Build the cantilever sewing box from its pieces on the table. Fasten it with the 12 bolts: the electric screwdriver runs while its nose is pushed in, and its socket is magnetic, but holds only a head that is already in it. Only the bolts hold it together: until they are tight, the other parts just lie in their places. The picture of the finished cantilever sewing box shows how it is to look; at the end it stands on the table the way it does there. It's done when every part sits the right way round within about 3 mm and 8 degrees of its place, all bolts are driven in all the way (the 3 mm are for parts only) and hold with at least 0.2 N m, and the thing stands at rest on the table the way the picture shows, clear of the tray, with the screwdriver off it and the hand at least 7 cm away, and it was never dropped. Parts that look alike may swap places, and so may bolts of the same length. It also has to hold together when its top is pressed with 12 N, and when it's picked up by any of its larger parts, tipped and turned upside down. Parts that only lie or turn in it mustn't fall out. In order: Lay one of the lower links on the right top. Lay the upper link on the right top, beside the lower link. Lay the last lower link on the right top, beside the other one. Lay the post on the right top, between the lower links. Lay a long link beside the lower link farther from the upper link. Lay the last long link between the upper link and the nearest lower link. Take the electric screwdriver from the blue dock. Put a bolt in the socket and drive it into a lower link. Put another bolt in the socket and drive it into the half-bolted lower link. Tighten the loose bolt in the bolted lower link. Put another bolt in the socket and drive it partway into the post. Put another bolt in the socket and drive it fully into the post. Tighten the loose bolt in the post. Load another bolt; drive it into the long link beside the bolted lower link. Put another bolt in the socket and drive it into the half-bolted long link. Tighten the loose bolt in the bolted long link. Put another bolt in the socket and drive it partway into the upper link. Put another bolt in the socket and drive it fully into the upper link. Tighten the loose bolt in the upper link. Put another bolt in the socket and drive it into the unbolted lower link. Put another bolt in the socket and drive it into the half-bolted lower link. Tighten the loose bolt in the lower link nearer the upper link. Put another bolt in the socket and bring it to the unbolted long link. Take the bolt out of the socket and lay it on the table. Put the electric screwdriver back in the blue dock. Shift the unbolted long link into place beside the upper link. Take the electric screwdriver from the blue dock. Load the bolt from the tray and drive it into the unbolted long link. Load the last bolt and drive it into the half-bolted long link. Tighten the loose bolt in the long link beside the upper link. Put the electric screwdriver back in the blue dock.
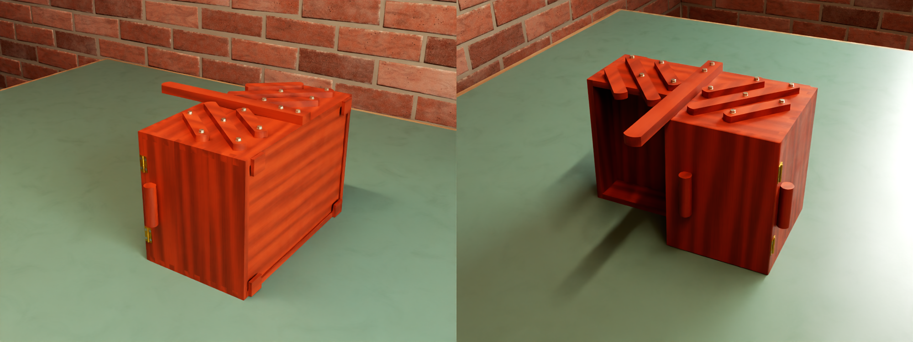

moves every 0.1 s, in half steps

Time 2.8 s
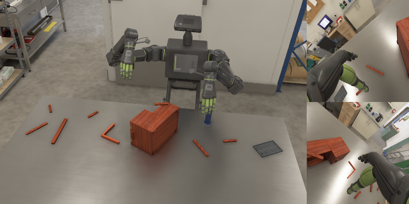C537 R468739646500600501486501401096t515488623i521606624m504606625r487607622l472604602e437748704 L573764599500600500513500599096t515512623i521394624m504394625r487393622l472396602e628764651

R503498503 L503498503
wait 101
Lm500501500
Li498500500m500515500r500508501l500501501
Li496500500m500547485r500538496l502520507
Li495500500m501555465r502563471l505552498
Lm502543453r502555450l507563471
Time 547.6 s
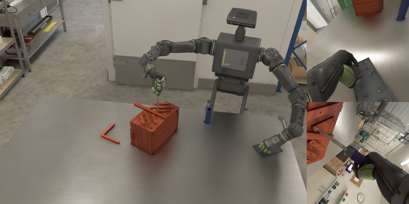C537 R505741597481526405597520486000t536562603i520535571m505534570r491531566l479538554e517733713 L666828579490596527594500533000t518465606i519442608m507457574r490460566l478461560e724775640

R503500503
Rl501500500
R503498503m500509488
R503500503
R503502503
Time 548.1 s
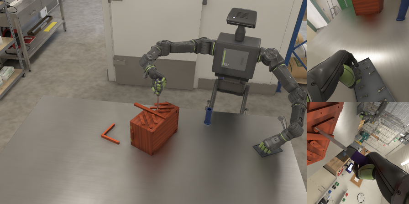C537 R505741598481526405597520486000t535562603i519535571m505534570r491531566l479538554e517733714 L666828579490596527594500533000t518465606i519442608m507457574r490460566l478461560e724775640

R503496503
R501496502
hold
hold
hold
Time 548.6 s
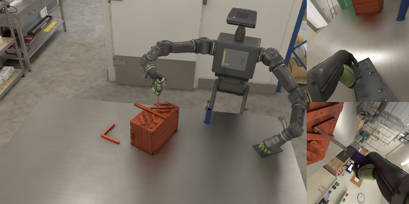C537 R505742597481527406597520486000t535562603i519535571m505534570r491531566l479538555e517733713 L666828579490596527594500533000t518465606i519442608m507457574r490460566l478461560e724775640

hold
hold
hold
Rm501509488
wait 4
Rm500509488
hold
Ri502509487
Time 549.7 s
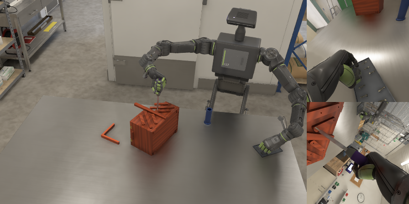C537 R505741597481526405597520486000t535562603i519535571m506534570r491531566l479538555e517733714 L666828579490596527594500533000t518465606i519442608m507457574r490460566l478461560e724775640

hold
hold
Rm499509488
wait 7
R503494503
Rm500509488
R503492503
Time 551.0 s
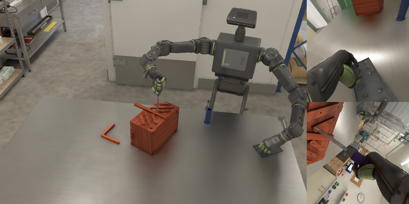C537 R505741597481526405597520486000t536562603i520535571m505534570r491531566l479538555e517733714 L666828579490596527594500533000t518465606i519442608m507457574r490460566l478461560e724775640

hold
hold
R503498503
Ri501509487
R503500503
Rr500512486
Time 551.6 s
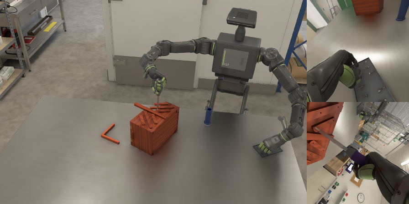C537 R505741598481526405597520486000t535562603i519535571m505534570r491531566l479538555e517733714 L666828579490596527594500533000t518465606i519442608m507457574r490460566l478461560e724775640

R503500503
R501500502
R501502502r499512486
R503496503
hold
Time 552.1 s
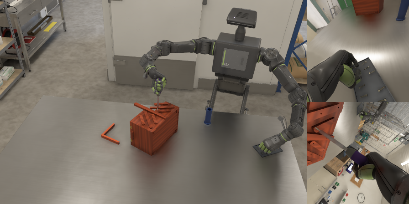C537 R505742598481527406597520486000t535562603i519535571m505534570r491531566l479538555e517733714 L666828579490596527594500533000t518465606i519442608m507457574r490460566l478461560e724775640

R501496502
hold
hold
hold
hold
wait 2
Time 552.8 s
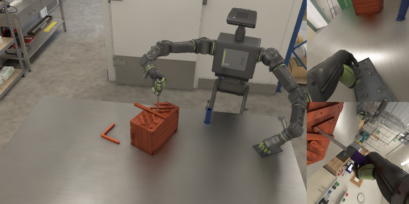C537 R505741597481527406597520486000t535562603i519535571m505534570r491531566l479538555e517733714 L666828579490596527594500533000t518465606i519442608m507457574r490460566l478461560e724775640

Rm501509488r498512486
hold
hold
hold
Rm500509488
hold
Rr499512486
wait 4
Ri502509486m499509488
hold
hold
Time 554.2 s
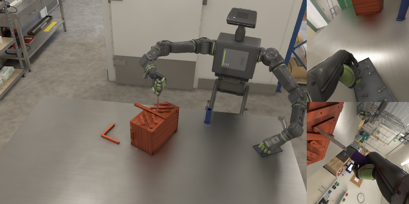C537 R505741597481526405597520486000t535562603i520535571m505534570r491531565l479538555e517733714 L666828579490596527594500533000t518465606i519442608m507457574r490460566l478461560e724775640

hold
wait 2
R503494503m500509488
R503492503
hold
R501494504
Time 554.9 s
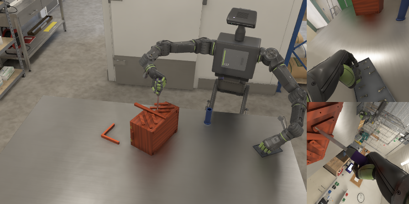C537 R505741598481526405597520486000t535562603i520535571m505534570r491531566l479538555e517733714 L666828579490596527594500533000t518465606i519442608m507457574r490460566l478461560e724775640

hold
hold
R503498503
R503500503
R503500503i501509486
R503500503
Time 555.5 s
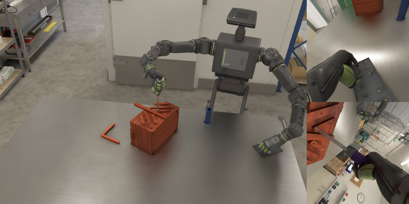C537 R505741598481526405597520486000t535562603i520535571m505534570r491531565l479538555e517733714 L666828579490596527594500533000t518465606i519442608m507457574r490460566l478461560e724775640

R503500503
R501502502
R503496503
hold
R501496502
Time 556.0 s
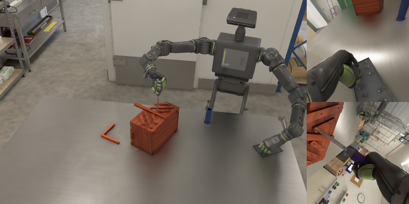C537 R505742598481527406597520486000t535562603i519535571m505534570r491531566l479538555e517733714 L666828579490596527594500533000t518465606i519442608m507457574r490460566l478461560e724775640

hold
hold
hold
hold
Rm501509488r500512486
hold
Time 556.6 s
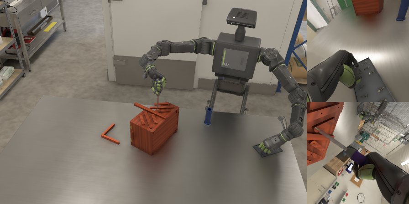C537 R505741598481527405597520486000t535562603i519535571m506534570r491531566l479538555e517733714 L666828579490596527594500533000t518465606i519442608m507457574r490460566l478461560e724775640

Ri502509487
Rr499512486
Rm500509488
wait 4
Rm499509488
hold
Ri501509487r498512486
hold
hold
hold
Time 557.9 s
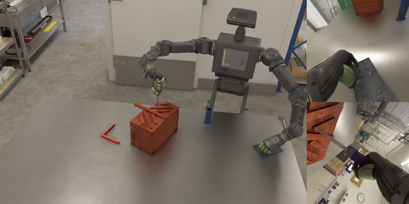C537 R505742598481526405597520486000t535562603i519535571m505534570r491531565l479538555e517733714 L666828579490596527594500533000t518465606i519442608m507457574r490460566l478461560e724775640

hold
Rm500509488
hold
hold
R503492503r499512486
R503488503
